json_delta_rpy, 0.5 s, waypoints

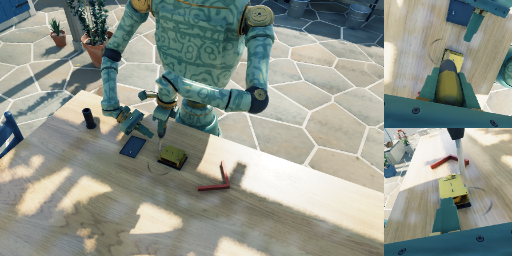R 390 -60 99, 3 92 -39, 100 -3 0, 0. L 431 29 235, 0 -17 -99, -100 -7 1, 31. Base. Camera 1056 404 983, -64 -26 -72, -41 91 3

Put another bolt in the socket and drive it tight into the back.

{"right": {"position": {"x": -4.4, "y": 7.1, "z": 4.2}, "rotation": {"roll": -1.0, "pitch": 0.1, "yaw": 1.2}}, "left": {"position": {"x": 3.7, "y": 10.1, "z": -22.0}, "rotation": {"roll": -1.0, "pitch": -0.6, "yaw": -3.8}, "grip": 0.00}, "base": {"forward": 0.0, "left": 0.6, "turn_left": 0.0}}
